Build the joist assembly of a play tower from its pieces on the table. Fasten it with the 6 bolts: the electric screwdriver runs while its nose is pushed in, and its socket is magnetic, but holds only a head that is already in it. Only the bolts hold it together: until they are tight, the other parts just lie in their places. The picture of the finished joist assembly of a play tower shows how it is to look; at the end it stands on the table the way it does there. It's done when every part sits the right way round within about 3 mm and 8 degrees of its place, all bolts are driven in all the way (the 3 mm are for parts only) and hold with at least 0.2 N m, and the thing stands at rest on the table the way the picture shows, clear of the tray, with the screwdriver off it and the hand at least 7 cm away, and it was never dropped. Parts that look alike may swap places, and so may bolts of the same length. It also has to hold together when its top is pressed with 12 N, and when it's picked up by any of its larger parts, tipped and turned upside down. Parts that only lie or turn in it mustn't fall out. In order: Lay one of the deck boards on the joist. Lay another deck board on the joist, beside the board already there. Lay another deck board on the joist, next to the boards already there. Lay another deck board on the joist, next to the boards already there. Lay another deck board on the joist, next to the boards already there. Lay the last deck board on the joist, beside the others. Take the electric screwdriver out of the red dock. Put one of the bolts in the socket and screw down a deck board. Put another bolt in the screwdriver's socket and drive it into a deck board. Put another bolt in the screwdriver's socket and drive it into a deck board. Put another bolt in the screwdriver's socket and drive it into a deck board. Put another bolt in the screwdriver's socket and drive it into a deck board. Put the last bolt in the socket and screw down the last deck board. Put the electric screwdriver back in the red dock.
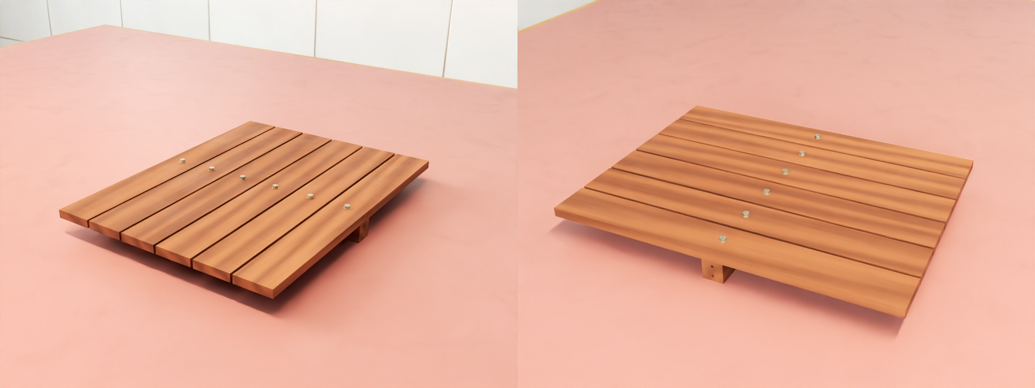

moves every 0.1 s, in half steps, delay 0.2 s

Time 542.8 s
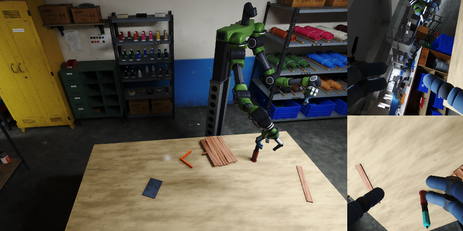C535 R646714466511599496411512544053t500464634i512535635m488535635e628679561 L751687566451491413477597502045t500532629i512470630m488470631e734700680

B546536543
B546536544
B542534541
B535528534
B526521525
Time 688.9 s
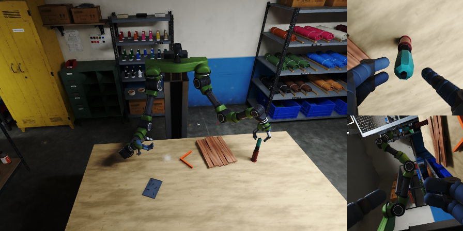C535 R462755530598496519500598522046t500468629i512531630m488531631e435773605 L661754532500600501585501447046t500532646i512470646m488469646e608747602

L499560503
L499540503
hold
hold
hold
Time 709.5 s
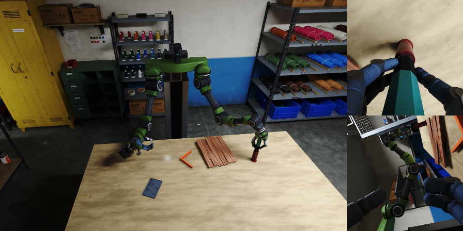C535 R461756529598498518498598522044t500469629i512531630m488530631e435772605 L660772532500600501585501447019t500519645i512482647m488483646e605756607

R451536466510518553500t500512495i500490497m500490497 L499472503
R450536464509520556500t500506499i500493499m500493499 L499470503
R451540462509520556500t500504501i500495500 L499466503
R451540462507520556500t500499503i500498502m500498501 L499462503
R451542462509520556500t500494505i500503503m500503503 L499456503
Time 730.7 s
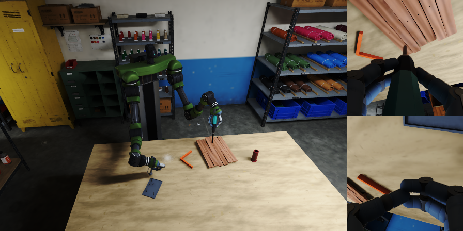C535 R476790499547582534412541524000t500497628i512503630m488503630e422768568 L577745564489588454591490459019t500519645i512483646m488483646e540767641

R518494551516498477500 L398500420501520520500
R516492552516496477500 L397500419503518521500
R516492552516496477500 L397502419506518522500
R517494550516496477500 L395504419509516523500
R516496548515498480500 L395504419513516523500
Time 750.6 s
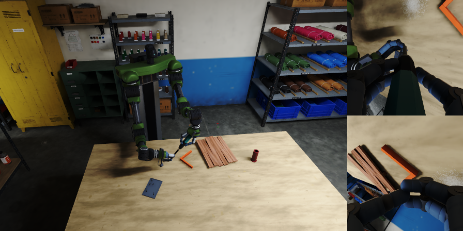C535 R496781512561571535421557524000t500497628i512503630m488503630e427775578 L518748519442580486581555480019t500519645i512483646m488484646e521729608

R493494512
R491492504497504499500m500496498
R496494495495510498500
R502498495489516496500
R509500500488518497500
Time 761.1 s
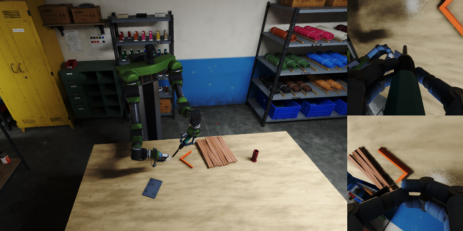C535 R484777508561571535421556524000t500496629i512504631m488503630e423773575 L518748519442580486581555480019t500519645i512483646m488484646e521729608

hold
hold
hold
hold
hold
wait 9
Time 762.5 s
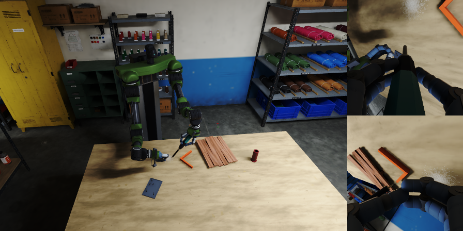C535 R484777508561571535421556524000t500496629i512504631m488503630e423773575 L518748519442580486581555480019t500519645i512483646m488484646e521729608

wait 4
Lt500475488
hold
hold
hold
Li500520492
R500498500i500498499m500499499 L508498507497500499500
R496500491498504505500t500503498i500496498m500498498 L523498516493500495500
R490504478499510512500 L546500527485498487500
R483510464496518520500t500500499i500500499m500501500 L573504541479498479500
R479516450495524527500t500494501i500505500m500506501 L593508551476498474500
R475520439495528531500t500492501i500507500m500508501 L609510557477496471500
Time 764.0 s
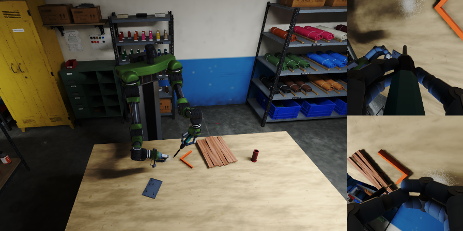C535 R483778506559573533420553526000t500497628i512503630m488502629e423772574 L523749521446582482584550478019t500519645i512483646m488484646e522737611

R474522432494530534500m500507501 L612510557482496471500
R475522434493528532500t500495501i500505501m500505501 L610508554488496470500
R478520440492526530500t500496500i500504500m500504500 L606508551496496473500
R478520444494524529500 L604510550501494475500
R480520443494526529500t500498500i500502500m500503500 L605512552504494476500
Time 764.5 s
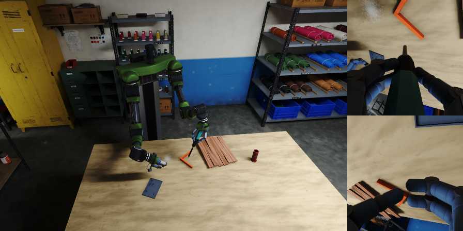C535 R478783492546586519416536541005t500488629i512511631m488510631e424768569 L546751532465588469593528474018t500519645i512483646m488484646e529750620

R477520438495528531500 L605510554508494476500
R477520433493528532500t500499500i500502500 L607508553511494477500
R477520438493528532500m500501500 L605508552514494478500
R479520441493526532500t500499500i500501500 L602510551517494481500
R476520441493528532500 L608512555522494481500
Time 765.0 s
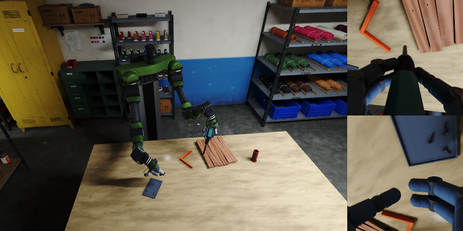C535 R473788479531595510419520555010t500486629i512513631m488514631e426764565 L567754541481594471597513479018t500519645i512483646m488484646e534753624

R475518439493528532500 L613510555527494483500
R478516444494526529500 L612510553530494484500
R483514455494520525500 L600506547530494488500
R487510468495514518500 L576504539524496491500
R491506480496510511500 L551500529517496494500
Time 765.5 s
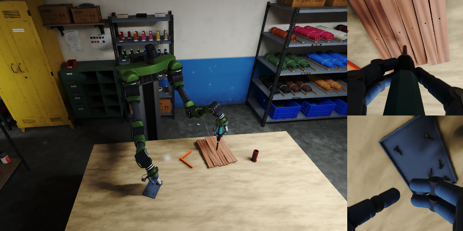C535 R467793465509600503429505570012t500485629i512514630m488514631e430756559 L591757552495599487599503484018t500519645i512483646m488484646e542750626

R495502489496506506500 L526498517
hold
hold
Lt500476489i500521491
hold
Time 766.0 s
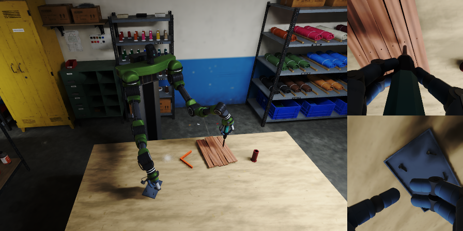C535 R465795460500600500434500575012t500485629i512514630m488514631e432752557 L603758558499600499599501487018t500519645i512483646m488484646e546745625

hold
hold
hold
hold
hold
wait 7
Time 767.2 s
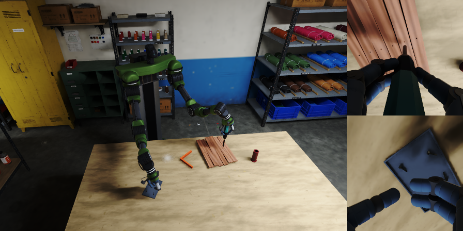C535 R466795460500600500434500575012t500485629i512514630m488514631e432752557 L603758558499600499599501487018t500519645i512483646m488484646e546745625

hold
hold
hold
hold
hold
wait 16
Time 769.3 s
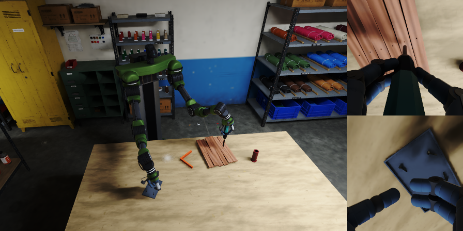C535 R466795460500600500434500575012t500485629i512514630m488514631e432752557 L603758558499600499599501487018t500519645i512483646m488484646e546745625

hold
hold
hold
hold
hold
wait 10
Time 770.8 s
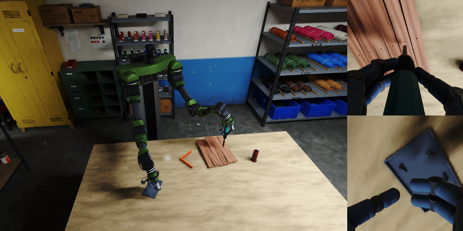C535 R466795460500600500434500575012t500485629i512514630m488514631e432752557 L603758558499600499599501487018t500519645i512483646m488484646e546745625

hold
hold
hold
hold
hold
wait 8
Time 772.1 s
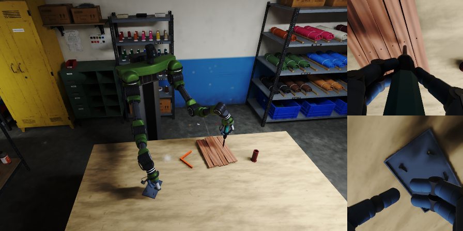C535 R466795460500600500434500575012t500485629i512514630m488514631e432752557 L603758558499600499599501487018t500519645i512483646m488484646e546745625

hold
hold
hold
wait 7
Lm500518493
hold
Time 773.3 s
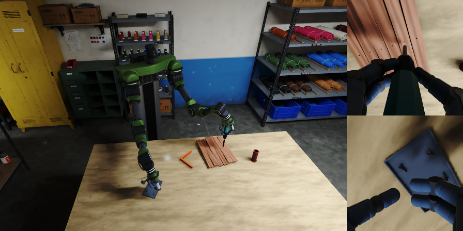C535 R466795460500600500434500575012t500485629i512514630m488514631e432752557 L603758558499600499599501487018t500519645i512483646m488483646e546745625

hold
hold
hold
hold
hold
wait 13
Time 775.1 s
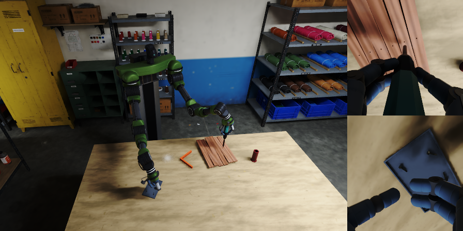C535 R466795460500600500434500575012t500485629i512514630m488514631e432752557 L603758558499600499599501487018t500519645i512483646m488483646e546745625

Lm500518492
hold
hold
hold
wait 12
L498500505
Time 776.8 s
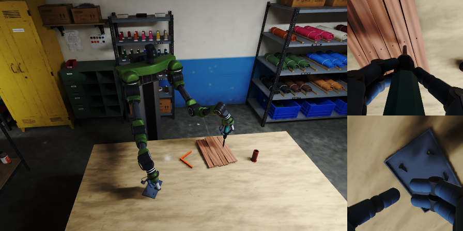C535 R466795460500600500434500575012t500485629i512514630m488514631e432752557 L603758558499600499599501487018t500519645i512483646m488484646e546745625

L499504507
L498508510
L498508510
L498510510
L498510510
L499510507
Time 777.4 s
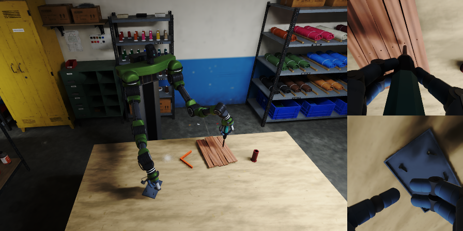C535 R466795460500600500434500575012t500485629i512514630m488514631e432752557 L602760559499600499599501487018t500519645i512483646m488484646e546747626

L498510505
L499510503
L499508503
L499506503
L499506503
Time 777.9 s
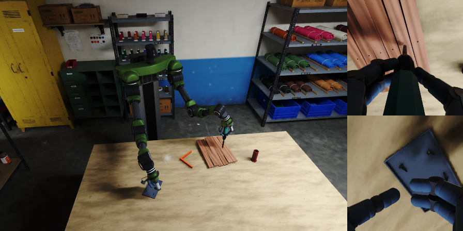C535 R466795460500600500434500575012t500485629i512514630m488514631e432752557 L602763559499600499599501487018t500519645i512483646m488484646e545749627

L499506503
L499506503
L499506503
L499504503
L499506503
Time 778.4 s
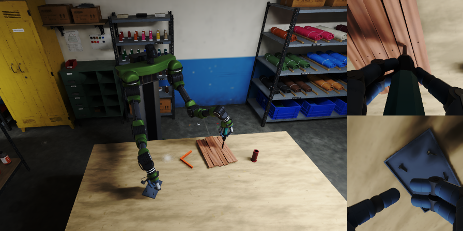C535 R466795460500600500434500575012t500485629i512514630m488514631e432752557 L602765559499600499599501487018t500519645i512483646m488484646e545750628

L500508504
L501498502
hold
L501496502
hold
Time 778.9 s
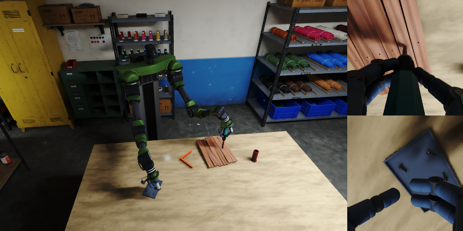C535 R465795460500600500434500575012t500485629i512514630m488514631e432752557 L602766559499600499599500487018t500519645i512483646m488484646e545750628

hold
hold
L499498503
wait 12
L499502503
L499510503
L499514503
L499518503
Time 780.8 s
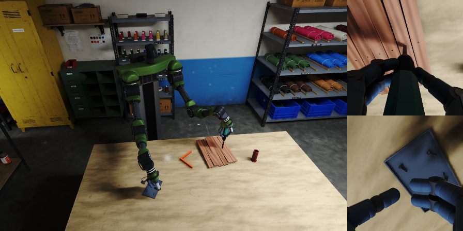C535 R465795460500600500434500575012t500485629i512514630m488514631e432752557 L602765559499600499599501487018t500519645i512483646m488484646e545750628

L499516503
L499518503
L499518503m500518493
hold
L500518504
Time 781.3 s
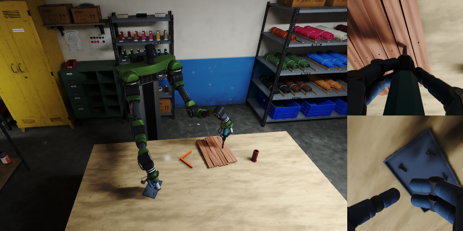C535 R465795460500600500434500575012t500485629i512514630m488514631e432752557 L602767559500600499599500487018t500519645i512483646m488484646e545751628

L500520504
hold
hold
hold
hold
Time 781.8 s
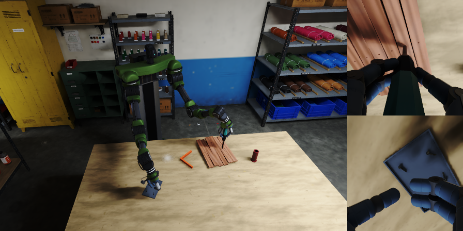C535 R465795460500600500434500575012t500485629i512514630m488514631e432752557 L602767559500600499599500487018t500519645i512483646m488484646e545751628

L499520503
hold
hold
hold
hold
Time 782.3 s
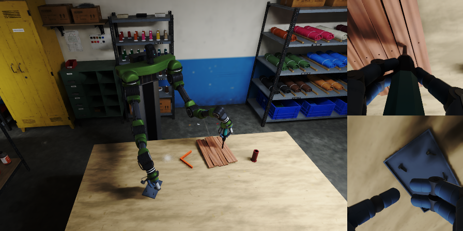C535 R465795460500600500434500575012t500485629i512514630m488514631e432752557 L602767559500600499599500487018t500519645i512483646m488484646e544751628

hold
hold
hold
hold
hold
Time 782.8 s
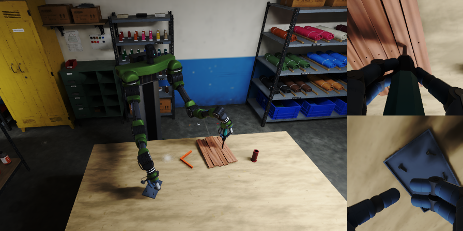C535 R465795460500600500434500575012t500485629i512514630m488514631e432752557 L602767559500600499599500487018t500519645i512483646m488484646e544751628

hold
L500518504
L500520504
hold
hold
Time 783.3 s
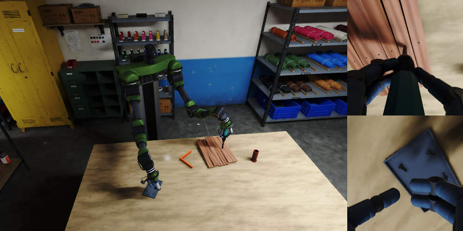C535 R465794460500600500434500575012t500485629i512514630m488514631e432752557 L602767559500600499599500487018t500519645i512483646m488484646e544751628

hold
L499520503
hold
L499520503
hold
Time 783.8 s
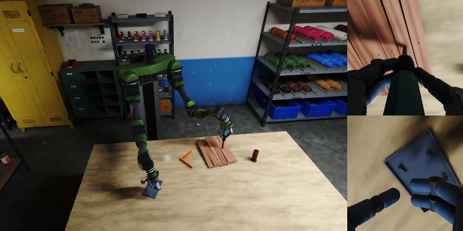C535 R465795460500600500434500575012t500485629i512514630m488514631e432752557 L602768559500600499599500487018t500519645i512483646m488484646e544751628

L500520504
hold
L500520504
hold
hold
